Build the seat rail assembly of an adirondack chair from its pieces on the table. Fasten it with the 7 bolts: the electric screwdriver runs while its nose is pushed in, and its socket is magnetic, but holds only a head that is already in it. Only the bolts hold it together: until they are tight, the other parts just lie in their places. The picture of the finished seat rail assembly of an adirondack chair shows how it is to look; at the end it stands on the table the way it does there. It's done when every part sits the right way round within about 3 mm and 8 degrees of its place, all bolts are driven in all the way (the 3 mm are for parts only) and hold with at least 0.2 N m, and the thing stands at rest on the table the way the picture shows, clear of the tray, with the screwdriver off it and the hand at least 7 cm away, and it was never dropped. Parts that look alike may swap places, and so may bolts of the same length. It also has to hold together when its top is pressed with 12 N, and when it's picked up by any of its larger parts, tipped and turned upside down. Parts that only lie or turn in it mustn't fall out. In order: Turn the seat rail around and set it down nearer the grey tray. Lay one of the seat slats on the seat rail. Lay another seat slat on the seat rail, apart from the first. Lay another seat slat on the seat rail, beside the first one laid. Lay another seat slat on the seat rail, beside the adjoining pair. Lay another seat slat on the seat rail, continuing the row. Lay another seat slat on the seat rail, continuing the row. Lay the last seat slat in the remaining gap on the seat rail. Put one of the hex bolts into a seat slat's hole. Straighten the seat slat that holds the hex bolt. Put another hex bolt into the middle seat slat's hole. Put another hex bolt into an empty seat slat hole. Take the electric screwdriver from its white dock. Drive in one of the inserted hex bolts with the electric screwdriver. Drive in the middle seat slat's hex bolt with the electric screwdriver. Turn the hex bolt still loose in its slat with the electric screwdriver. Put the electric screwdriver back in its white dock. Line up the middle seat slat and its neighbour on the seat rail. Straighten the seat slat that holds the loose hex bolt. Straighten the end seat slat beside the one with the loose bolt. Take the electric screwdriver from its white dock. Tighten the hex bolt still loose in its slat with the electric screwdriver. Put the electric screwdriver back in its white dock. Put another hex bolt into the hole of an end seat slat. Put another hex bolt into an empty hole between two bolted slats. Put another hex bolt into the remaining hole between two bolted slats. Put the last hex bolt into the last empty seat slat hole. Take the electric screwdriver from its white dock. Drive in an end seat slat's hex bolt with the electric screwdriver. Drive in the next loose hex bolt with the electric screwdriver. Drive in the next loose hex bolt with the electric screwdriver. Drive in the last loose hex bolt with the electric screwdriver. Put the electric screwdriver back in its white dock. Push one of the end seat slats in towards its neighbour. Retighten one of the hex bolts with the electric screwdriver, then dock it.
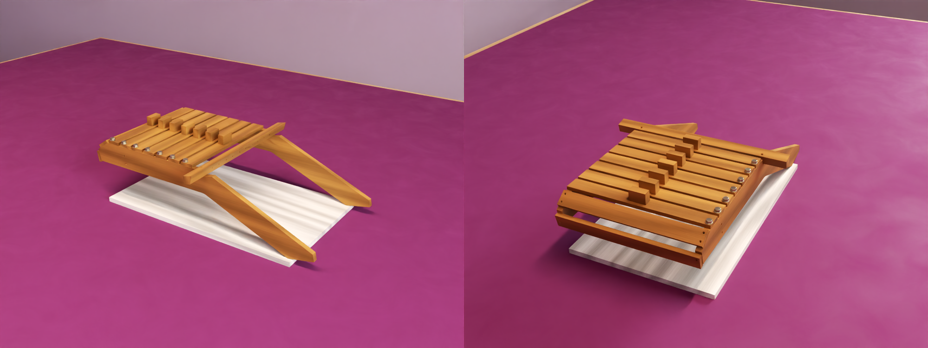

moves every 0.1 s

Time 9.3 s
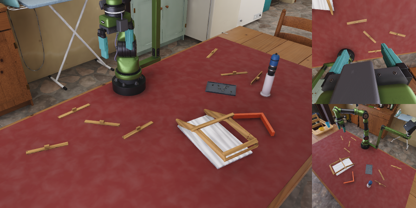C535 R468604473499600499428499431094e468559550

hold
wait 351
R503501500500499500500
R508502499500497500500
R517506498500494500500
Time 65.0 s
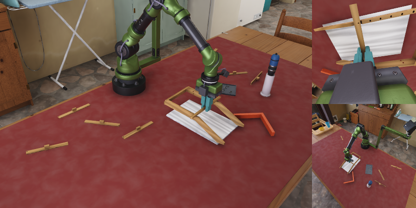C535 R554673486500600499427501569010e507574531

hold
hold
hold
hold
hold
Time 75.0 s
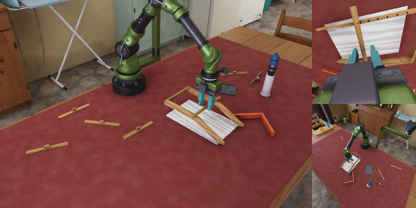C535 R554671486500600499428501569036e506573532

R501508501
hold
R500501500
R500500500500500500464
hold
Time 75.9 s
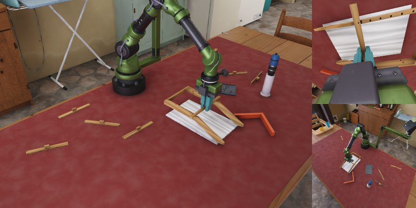C535 R554673486500600499428501569011e506573531

hold
hold
hold
hold
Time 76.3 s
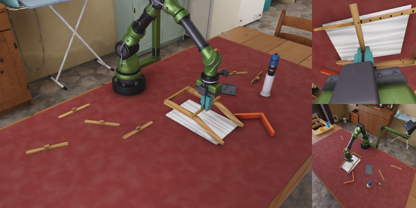C535 R554673486500600500428500569010e507573531

hold
hold
hold
hold
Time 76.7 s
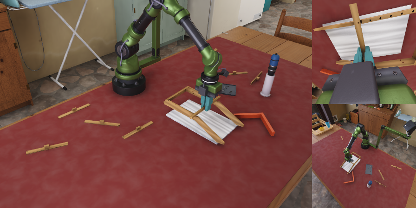C535 R554673486500600500428500569010e506573531

hold
hold
hold
hold
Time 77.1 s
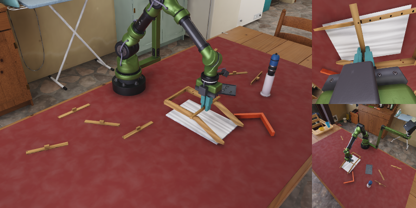C535 R554673486500600500428500569010e506573531

hold
R501499499
R503498497
R505499495499500500500
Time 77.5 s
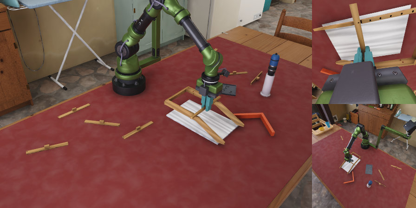C535 R554673486500600500427500569010e507574531

R505500495
R503501496
R501501498
hold
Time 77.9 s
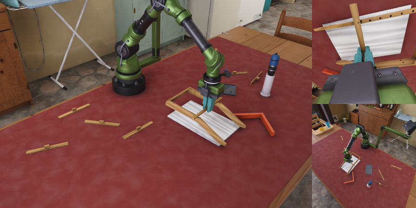C535 R556673484500600499428500569010e508575530

hold
hold
R500501500
hold
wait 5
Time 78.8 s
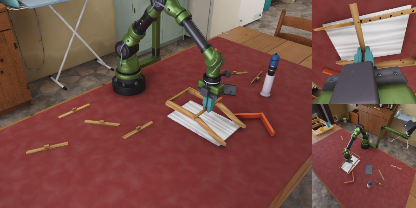C535 R556673484500600499428500569011e508575530

hold
hold
hold
hold
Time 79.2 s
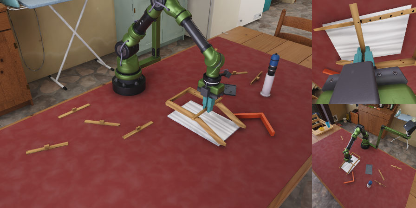C535 R556673484500600499428500569010e508575530

R500501500
hold
hold
hold
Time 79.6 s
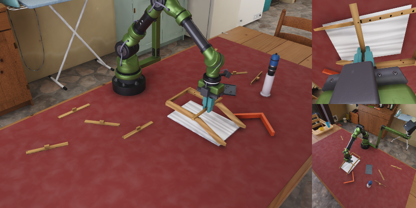C535 R556673484500600499428500569010e508575530

hold
hold
hold
hold
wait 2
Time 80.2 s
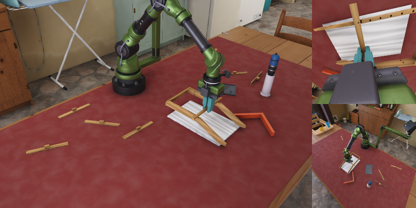C535 R556673484500600499428500569010e508575530

hold
hold
hold
hold
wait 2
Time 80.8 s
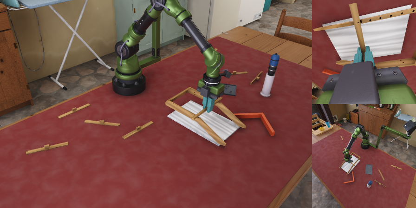C535 R556674484500600499428500570010e508575530

hold
hold
hold
hold
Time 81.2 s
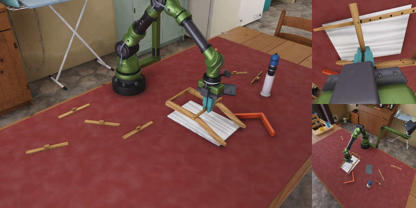C535 R556674484500600499428500569010e508575530

hold
hold
hold
hold
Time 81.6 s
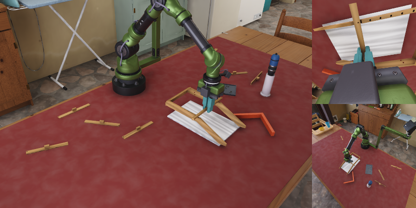C535 R556674484500600499427501569010e508575530

hold
hold
hold
hold
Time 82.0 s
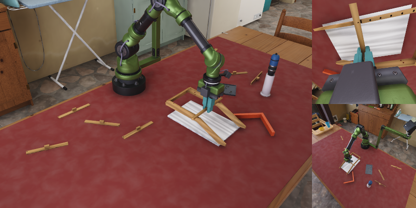C535 R556674484500600499428500570010e508575530

hold
hold
hold
hold
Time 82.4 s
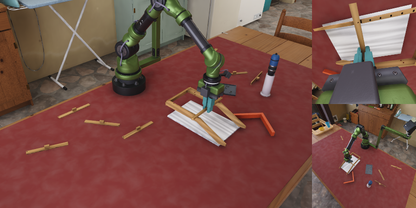C535 R556674484500600499428500570010e508575530

hold
hold
hold
hold
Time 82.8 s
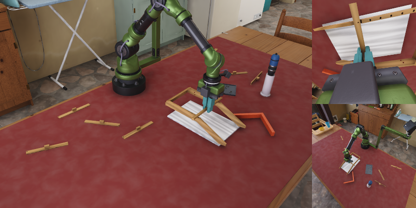C535 R556674484500600499428500569010e508575530

hold
hold
hold
hold
hold
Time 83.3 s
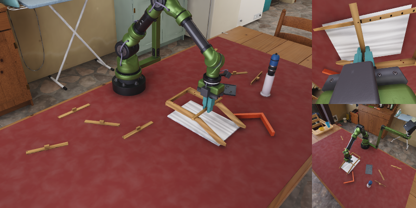C535 R556674484500600499428500569010e508575530

hold
hold
hold
hold
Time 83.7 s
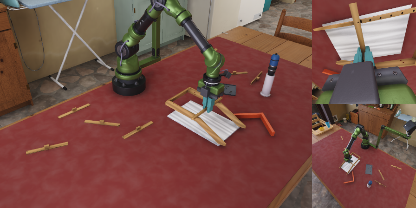C535 R556674484500600499428500570010e508575530

hold
hold
hold
hold
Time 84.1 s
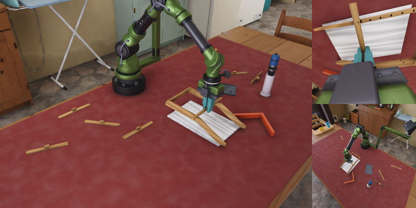C535 R556674484500600499428500569010e508575530

hold
hold
hold
hold
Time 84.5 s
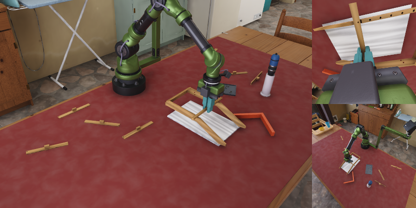C535 R556674484500600499428501570010e508575530

hold
hold
hold
hold
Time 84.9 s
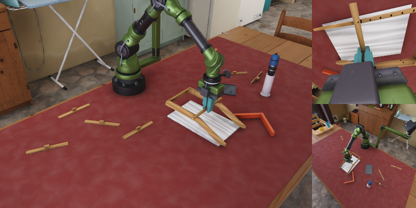C535 R556674484500600499429500570010e508575530

hold
hold
hold
hold
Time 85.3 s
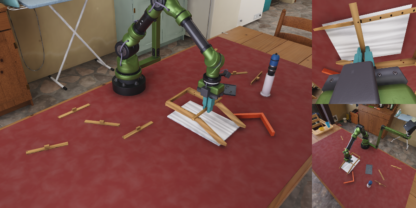C535 R556674484500600499427501568010e508575530

hold
hold
hold
hold
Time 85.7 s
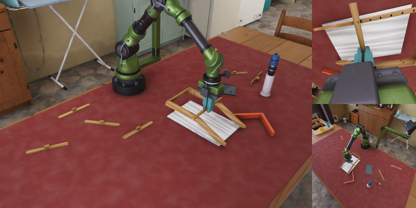C535 R556674484500600499428501569010e508575530

hold
hold
hold
hold
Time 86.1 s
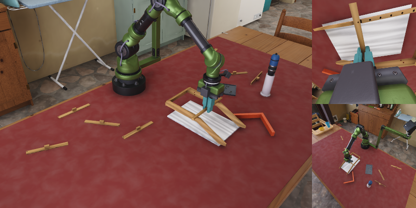C535 R556674484500600499428500569010e508575530

hold
hold
hold
hold
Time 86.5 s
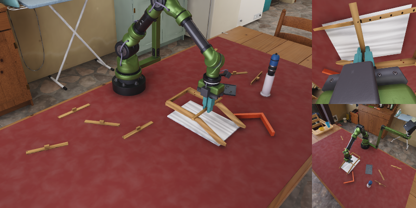C535 R556674484500600499428500569010e508575530

hold
hold
hold
hold
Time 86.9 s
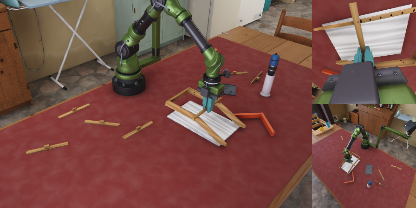C535 R556674484500600499427501569010e508575530

hold
hold
hold
hold
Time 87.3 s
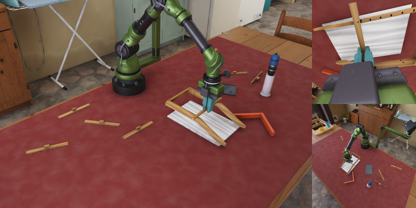C535 R556674484500600499428500569010e508575530

hold
hold
hold
hold
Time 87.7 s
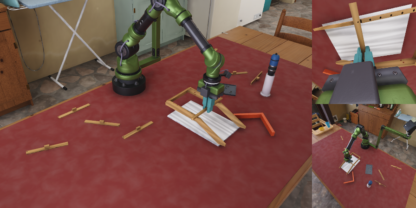C535 R556674484500600499429500570010e508575530

R500500500500499500520
hold
hold
hold
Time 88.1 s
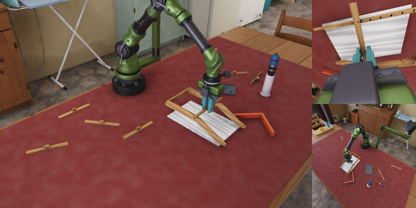C535 R556674484500600499428500569024e508575530

hold
hold
hold
R500497500
R500492501
